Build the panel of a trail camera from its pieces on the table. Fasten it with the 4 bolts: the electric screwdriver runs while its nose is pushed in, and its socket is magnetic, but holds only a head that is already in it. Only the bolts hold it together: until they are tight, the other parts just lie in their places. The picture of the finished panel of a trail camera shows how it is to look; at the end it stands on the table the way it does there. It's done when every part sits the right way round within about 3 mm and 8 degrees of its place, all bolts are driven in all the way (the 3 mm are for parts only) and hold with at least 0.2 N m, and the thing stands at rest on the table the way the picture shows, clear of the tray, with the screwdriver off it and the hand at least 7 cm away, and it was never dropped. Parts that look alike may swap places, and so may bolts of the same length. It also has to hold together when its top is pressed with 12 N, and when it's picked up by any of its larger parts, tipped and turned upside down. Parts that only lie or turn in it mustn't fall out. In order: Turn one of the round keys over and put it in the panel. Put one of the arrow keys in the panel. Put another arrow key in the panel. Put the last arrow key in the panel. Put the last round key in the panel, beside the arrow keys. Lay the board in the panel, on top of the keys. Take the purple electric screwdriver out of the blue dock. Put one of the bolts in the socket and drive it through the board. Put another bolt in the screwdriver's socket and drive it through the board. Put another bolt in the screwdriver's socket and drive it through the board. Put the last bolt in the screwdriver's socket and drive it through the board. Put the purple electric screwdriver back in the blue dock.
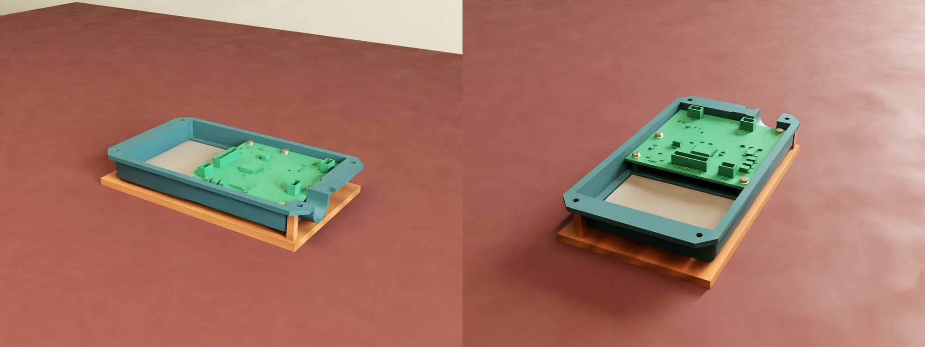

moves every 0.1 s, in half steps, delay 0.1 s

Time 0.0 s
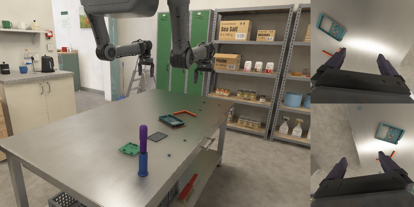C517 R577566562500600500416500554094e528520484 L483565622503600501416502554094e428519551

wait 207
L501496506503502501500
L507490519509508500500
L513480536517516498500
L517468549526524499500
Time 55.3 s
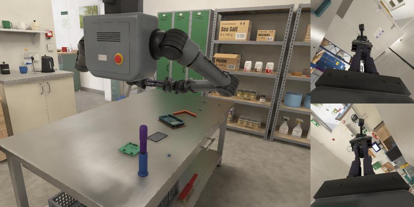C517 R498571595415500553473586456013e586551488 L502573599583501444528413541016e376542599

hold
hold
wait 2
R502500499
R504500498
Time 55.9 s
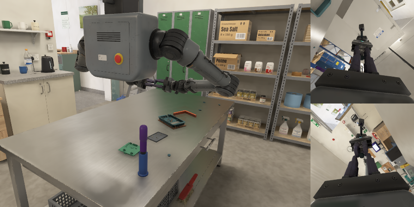C517 R498571595415500553473586456028e586551488 L502573599583501444528413541016e376542599

R512500492
R522500485
R531500481
R534500479
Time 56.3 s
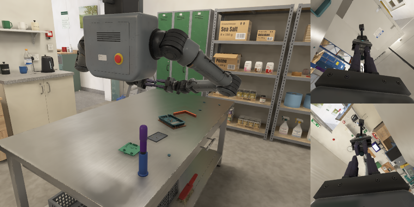C517 R502571593415500553473586456028e587550486 L502573599583501444528413541016e376542599

R531500481
R520500486
R510500493
hold
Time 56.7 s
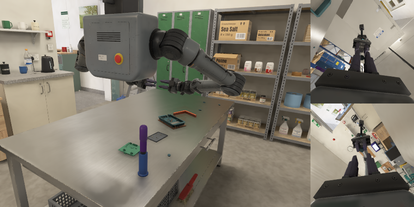C517 R508571589415500553473586456028e590548480 L502573599583501444528413541016e376542599

hold
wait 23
R503502496499500498500 L500502500
R511506490497500495500 L504506498504500503500
R523512482493502490500 L506514495510500506500
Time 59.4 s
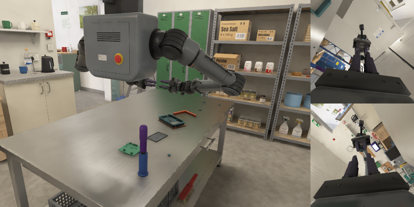C517 R508571589415501553473586456028e590548480 L502573599583501444528413541016e376543599

R535522472489504483500 L510524493517502512500
R544530458485504478500 L514532493523502515500
R556534451482504473500 L518538491527502518500
R563536447481504469500 L519542489527504520500
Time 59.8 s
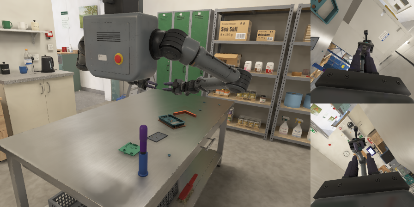C517 R515576582418515555482585450028e594542473 L504578598582514444536411530016e378540601

R565538446481504469500 L519542489530504521500
R562538445481504469500 L517542489530504521500
R564538444481504469500 L515544490528506522500
R566538444481504469500e509456464 L515544490528506522500
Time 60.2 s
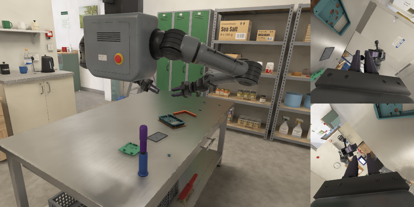C517 R529584570426541553500579439028e598532462 L508588595576539448550414509016e383538605

R566536444481504469500 L516542492528506522500
R564536444479504470500 L515540490528508522500
R564538444479504470500 L514540491528510522500
R566534444481504469500 L514540491527510523500
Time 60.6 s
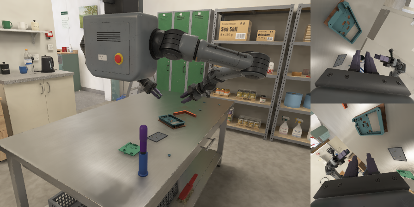C517 R544593558440565548515567427028e600524454 L512598593565561455563424488016e392536609

R568534443480506468500 L514540493527510523500
R568534443480506468500 L516540492525510524500
R566534444481504469500 L514540493525510524500
R567534441481504469500 L514540491525510524500
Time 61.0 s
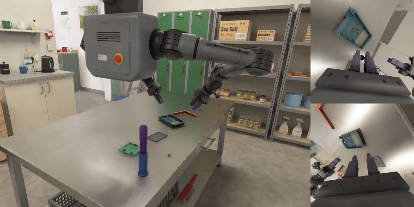C517 R559601545460583539526551418028e599519449 L515607591550579464574440469016e406535612

R567532441481504469500 L514540491525512524500
R564530444482504471500 L514538491523514524500
R557526452483504475500 L514536493523512524500
R544522463486504480500 L514536493521512525500
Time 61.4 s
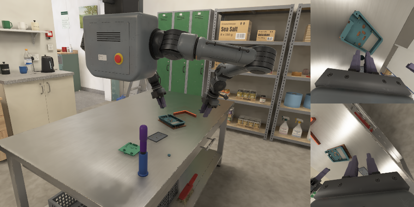C517 R574608532482595527533532411028e599517445 L518616589531592476579461453016e423533612

R532514474490504485500 L512536492522514527500
R519508484494502492500 L512538492521514525500
L515538490519512524500
R500500500499500498500 L515538490515510522500
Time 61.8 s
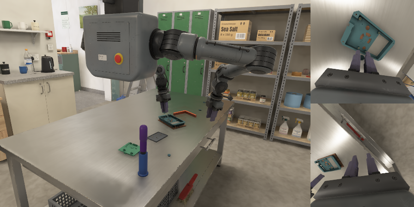C517 R582612526493598520533521408028e599517445 L521625588511599490579485440016e442532607

L518534491512508516500
L514528491509506509500
L512522492504502505500
L507514497
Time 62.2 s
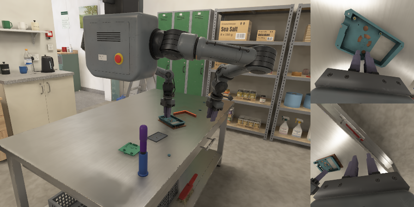C517 R582612526494598519534520408028e599517445 L524632586498600499575501434016e457534599

R500500500
hold
L500500500
hold
hold
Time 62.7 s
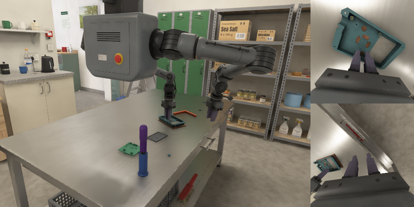C517 R582612526494598519534520408028e599517445 L525634585497600499576502434016e459535597

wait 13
L502504499
L503508501502502499500
L502510499
L502510499
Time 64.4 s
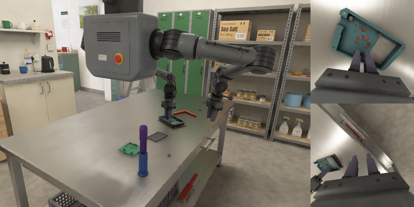C517 R582612526494598519534520408028e599517445 L526635585497600500575502434016e459535597

L500510500
L500508500
L498508501
L498508501
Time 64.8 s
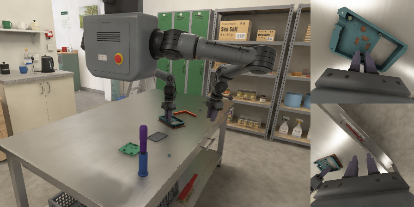C517 R582612526494598519534520408028e599517445 L526637585497600500575502434016e460536596

L500510500
L500508500
L500506500
hold
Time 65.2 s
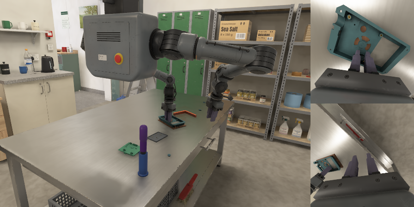C517 R582612526494598519534520408028e599517445 L526639585497600500575502434016e460537596

L500502500
L500504500
hold
L500502500
